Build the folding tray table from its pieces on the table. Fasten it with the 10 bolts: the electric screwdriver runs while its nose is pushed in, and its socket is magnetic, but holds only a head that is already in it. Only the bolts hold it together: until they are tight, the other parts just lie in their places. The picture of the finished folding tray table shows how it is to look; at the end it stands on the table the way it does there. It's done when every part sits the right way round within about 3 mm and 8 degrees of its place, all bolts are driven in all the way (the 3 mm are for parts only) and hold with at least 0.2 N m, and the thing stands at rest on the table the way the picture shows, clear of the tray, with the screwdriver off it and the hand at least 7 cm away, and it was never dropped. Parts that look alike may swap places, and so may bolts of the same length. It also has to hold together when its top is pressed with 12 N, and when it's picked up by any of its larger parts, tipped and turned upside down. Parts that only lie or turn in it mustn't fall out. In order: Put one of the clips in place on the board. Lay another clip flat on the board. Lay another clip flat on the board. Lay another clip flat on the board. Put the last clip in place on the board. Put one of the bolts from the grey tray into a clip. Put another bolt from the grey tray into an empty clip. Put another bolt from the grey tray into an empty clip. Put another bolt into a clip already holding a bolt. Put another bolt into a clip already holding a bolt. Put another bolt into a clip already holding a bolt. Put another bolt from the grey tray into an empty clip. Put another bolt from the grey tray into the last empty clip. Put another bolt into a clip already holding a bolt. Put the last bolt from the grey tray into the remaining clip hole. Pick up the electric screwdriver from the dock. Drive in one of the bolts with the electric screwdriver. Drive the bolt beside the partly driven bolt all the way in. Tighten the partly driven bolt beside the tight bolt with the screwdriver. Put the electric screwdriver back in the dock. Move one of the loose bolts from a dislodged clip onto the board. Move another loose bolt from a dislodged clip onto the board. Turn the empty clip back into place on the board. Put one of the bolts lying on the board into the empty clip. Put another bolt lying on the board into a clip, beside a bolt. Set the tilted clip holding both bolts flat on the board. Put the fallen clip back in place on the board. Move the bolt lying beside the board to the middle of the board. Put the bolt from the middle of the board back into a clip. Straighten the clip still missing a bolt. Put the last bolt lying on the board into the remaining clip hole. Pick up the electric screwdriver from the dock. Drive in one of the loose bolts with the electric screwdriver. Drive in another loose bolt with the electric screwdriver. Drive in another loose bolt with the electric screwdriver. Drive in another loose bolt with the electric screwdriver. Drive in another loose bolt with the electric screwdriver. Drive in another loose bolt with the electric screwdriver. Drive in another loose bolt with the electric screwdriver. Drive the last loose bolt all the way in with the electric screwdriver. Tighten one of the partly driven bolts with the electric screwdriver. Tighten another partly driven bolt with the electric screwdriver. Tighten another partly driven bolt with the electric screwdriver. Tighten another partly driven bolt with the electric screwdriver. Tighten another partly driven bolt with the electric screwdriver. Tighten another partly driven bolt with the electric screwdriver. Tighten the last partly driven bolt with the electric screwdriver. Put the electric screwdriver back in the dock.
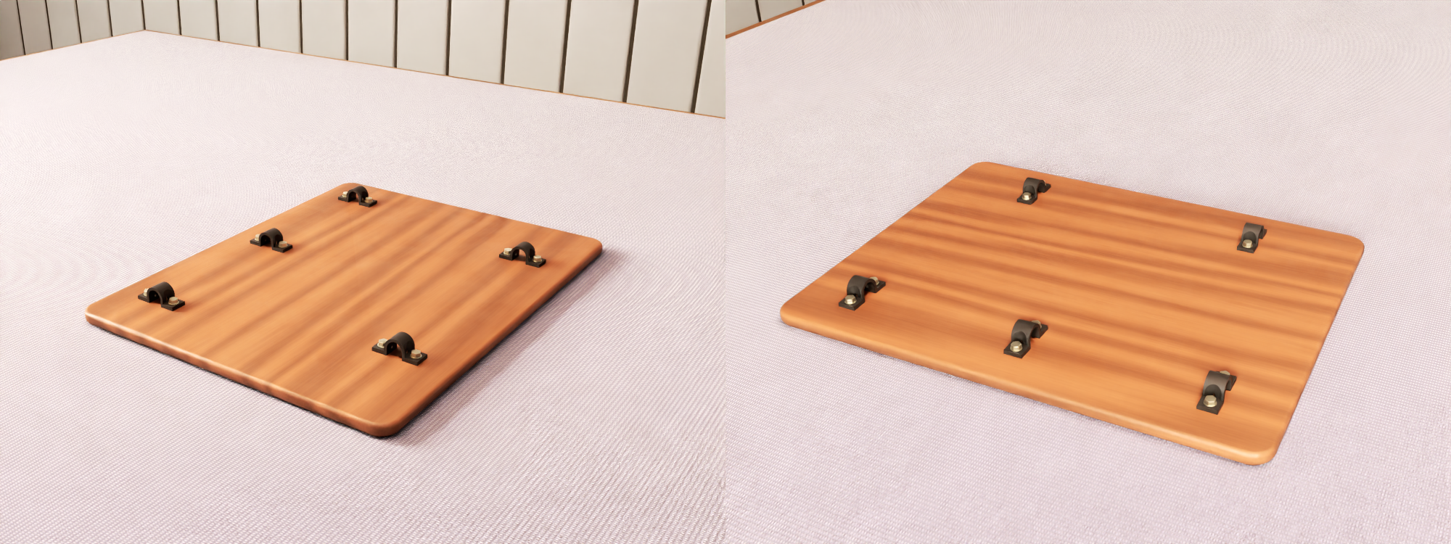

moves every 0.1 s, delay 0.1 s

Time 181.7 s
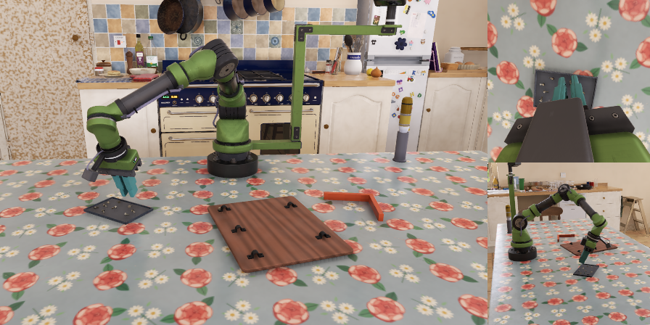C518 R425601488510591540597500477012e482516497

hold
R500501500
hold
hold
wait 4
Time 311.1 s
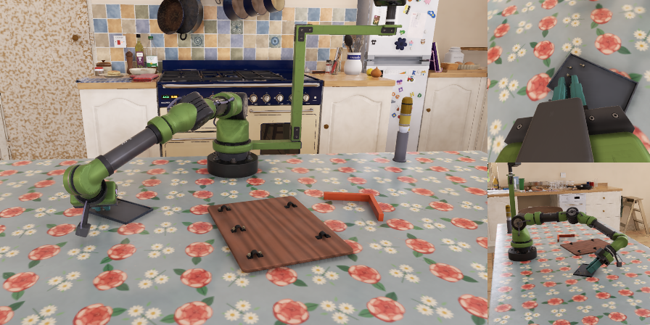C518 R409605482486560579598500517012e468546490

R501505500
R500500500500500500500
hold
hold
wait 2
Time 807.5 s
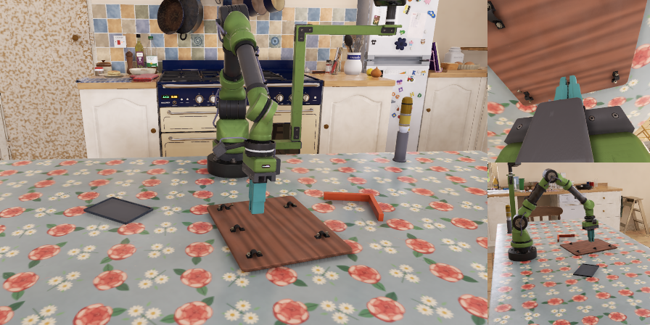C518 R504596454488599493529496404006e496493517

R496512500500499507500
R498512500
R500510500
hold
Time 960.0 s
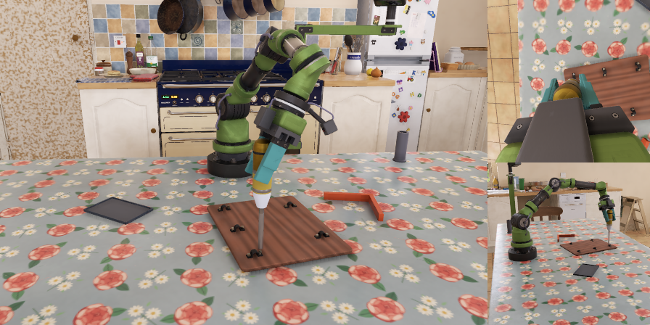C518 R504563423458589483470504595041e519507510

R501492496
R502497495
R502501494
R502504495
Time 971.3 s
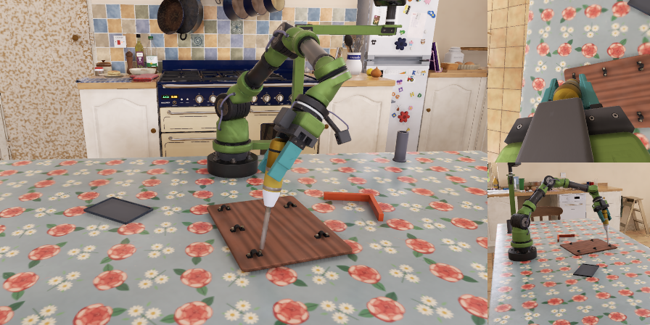C518 R510565428446580474469510594041e528504518

R500501500
hold
R500500500
hold
hold
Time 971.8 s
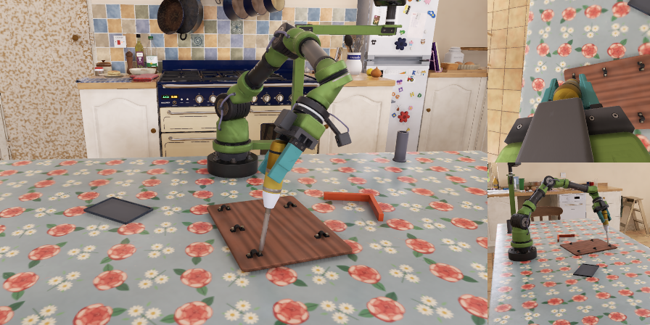C518 R510566428445579473469510594041e528505518

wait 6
R500500500
R500501500
R500501500
hold
R500501500
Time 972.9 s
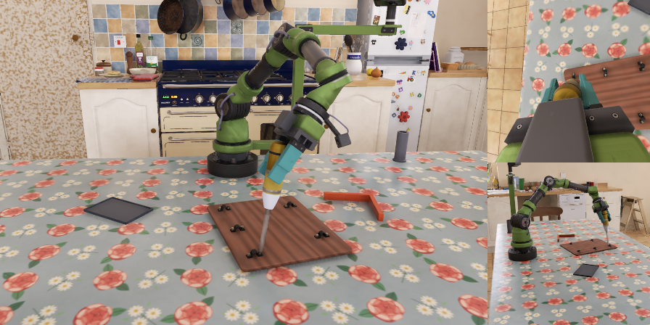C518 R510566428445579473469510594041e528505518

hold
hold
hold
hold
hold
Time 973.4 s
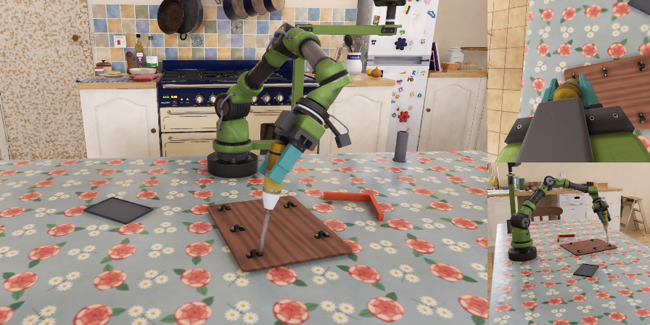C518 R510566428445579473469510594041e528505518

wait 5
R500501499
hold
hold
R500501501
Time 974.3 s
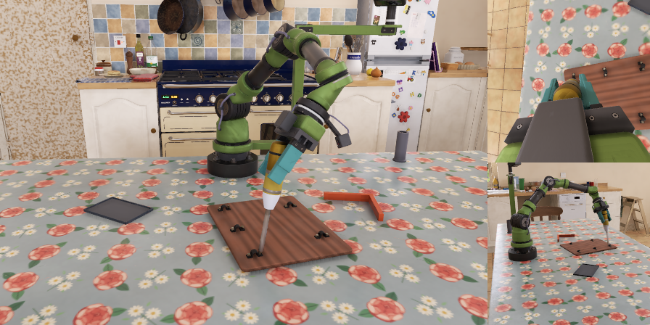C518 R510566428445579473469510594041e528505518

hold
hold
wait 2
R499500500
hold
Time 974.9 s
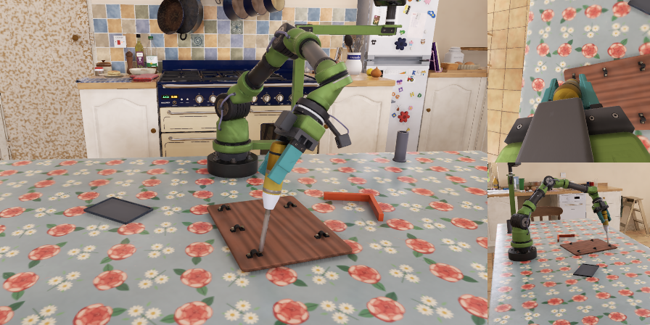C518 R510566428445579473469510594041e528505518

R499501499
R500501499
hold
hold
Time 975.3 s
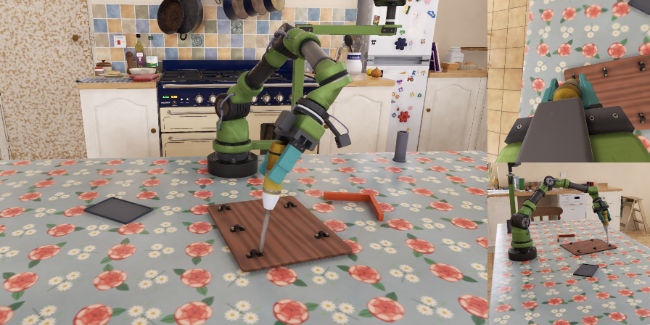C518 R510566428445579473469510594041e528505518

R500501500
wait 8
R500500500
R500499501
R499497499501500498500
R494495496504500495500
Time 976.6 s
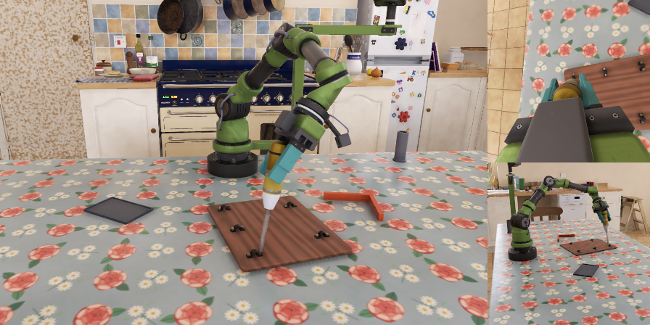C518 R510566428446580474469510594041e528505518

R489493492506500493500
R486493489507500490500
R488494488507500490500
R494495489
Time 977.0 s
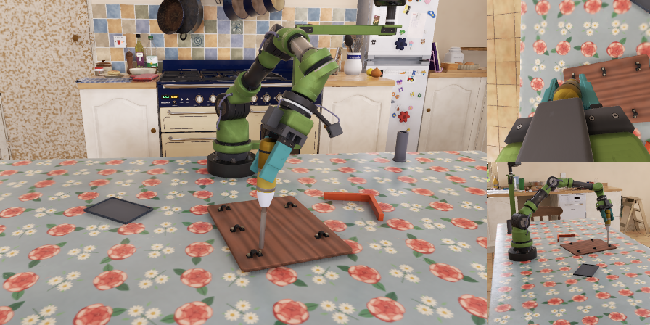C518 R505564425456588481470505595041e522505513

R500496490
R502498492
R501499494
hold
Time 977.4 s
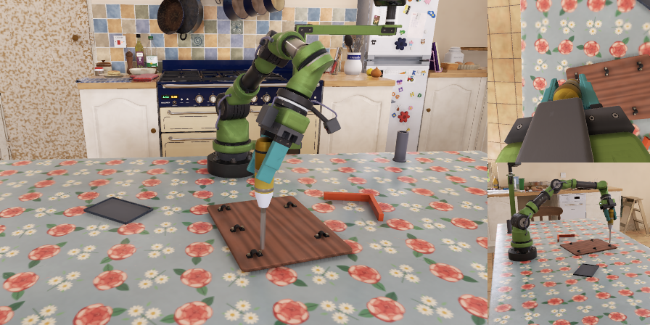C518 R505564420458589483470504595041e519510507

R500499499
hold
hold
hold
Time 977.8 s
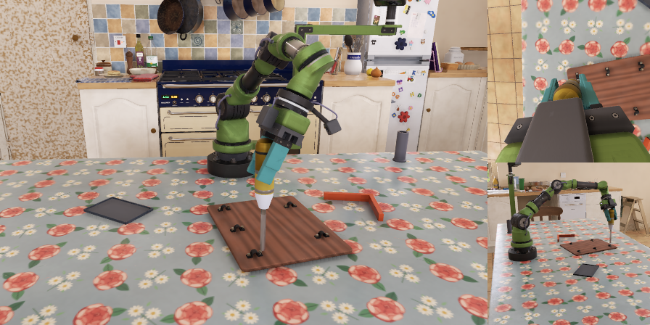C518 R505564420458589483470504595041e519510507

hold
hold
hold
hold
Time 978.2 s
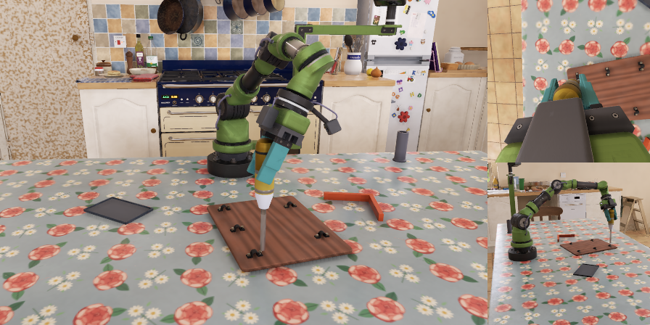C518 R505564420458589483470504595041e519510507

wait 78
R500500502
R500501504
R500502505
R500502505
R500502504
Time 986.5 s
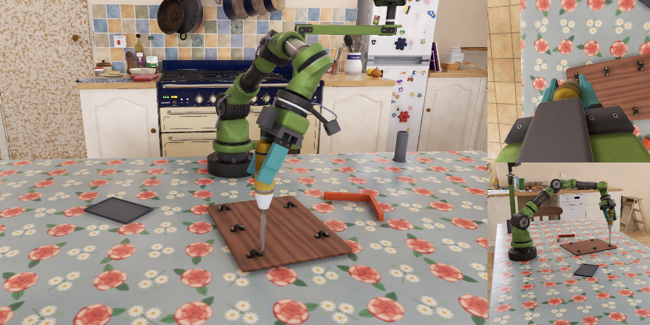C518 R505565422458589483470504595041e519508509

R500502502
R500503501
R500503501
hold
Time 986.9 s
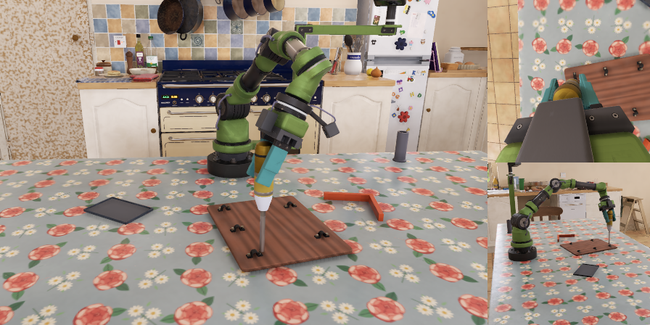C518 R504566423458589483470504595041e520508509

hold
R500501499
R499501498
hold
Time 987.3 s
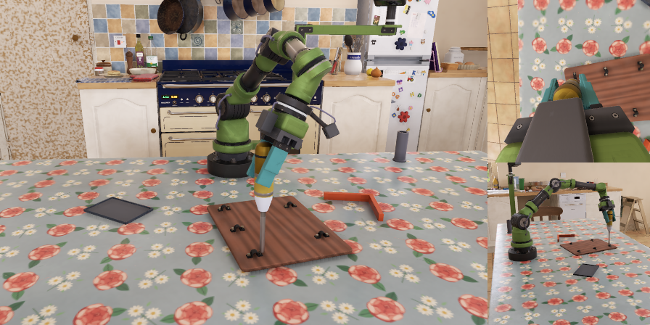C518 R504566423458589483470504595041e520508509

R499500499
R500498500
R500496500
R500493500
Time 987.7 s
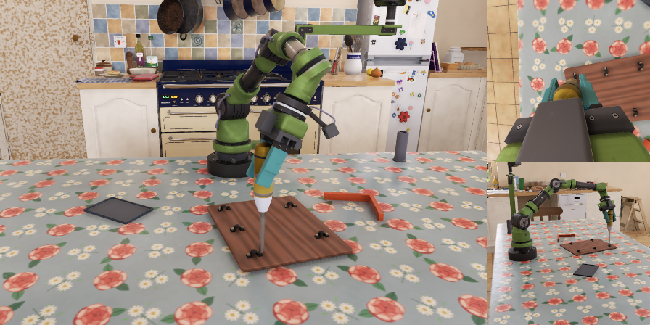C518 R504566422458589483470504595041e519508509

R500492499
R501493497
R501495495
R501498495
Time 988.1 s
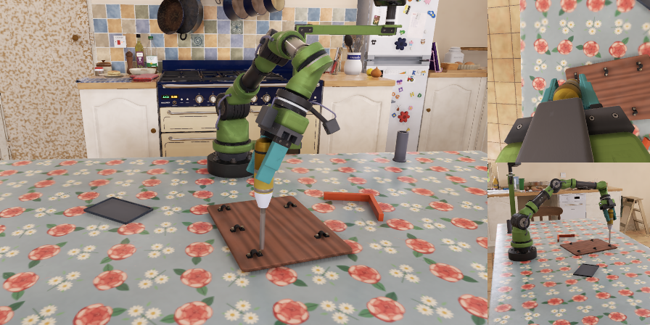C518 R504563421458589483470504595041e519509508

R501500496
R501500498
hold
hold
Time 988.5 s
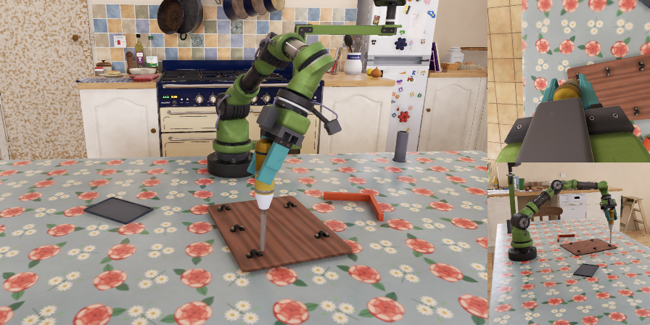C518 R505564420458589483470504595041e519510507

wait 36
R501499503
R501499507
R501499510
R500501511
R501502510
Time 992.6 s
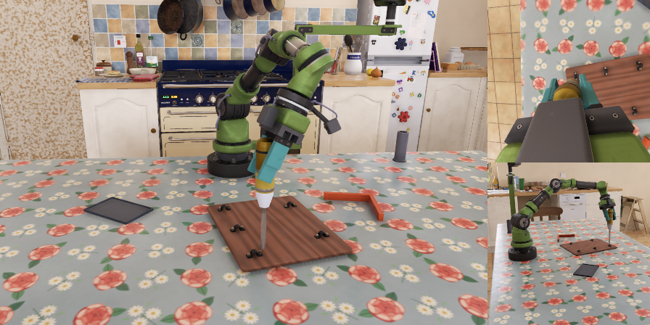C518 R505564423458589483470504595041e520507511

R501503508
R501504505
R500505502
R500504500
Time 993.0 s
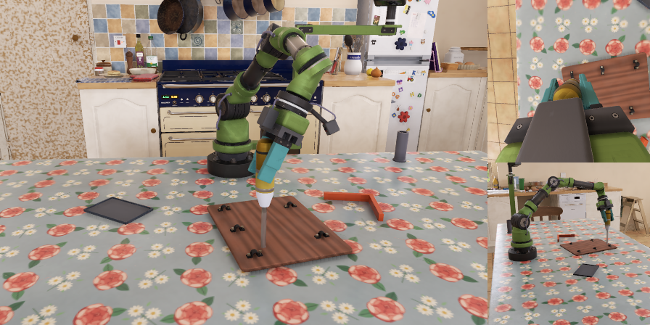C518 R505565426458589483470504595041e520505512

R500502500
R500501499
R499500498
R499499498
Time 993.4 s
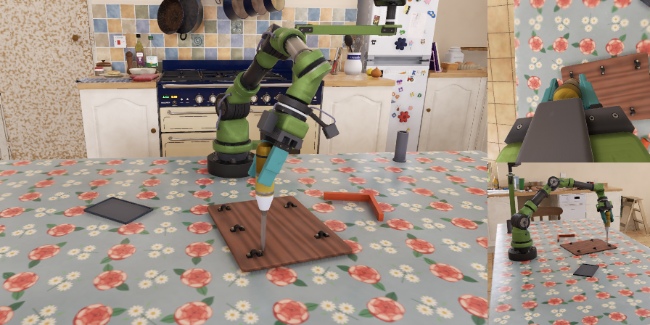C518 R505567425458589483470504595041e520506512

R499499498
hold
hold
hold
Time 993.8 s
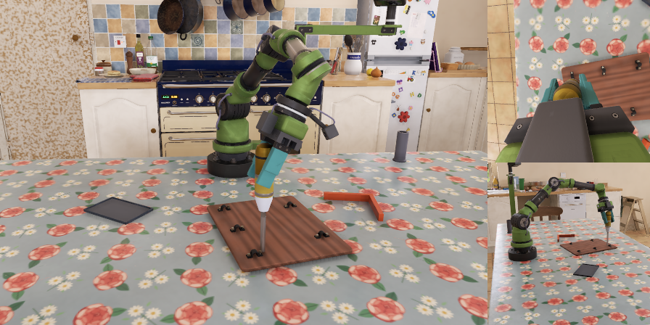C518 R505567425458589483470504595041e520506511

hold
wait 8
R499499499
hold
hold
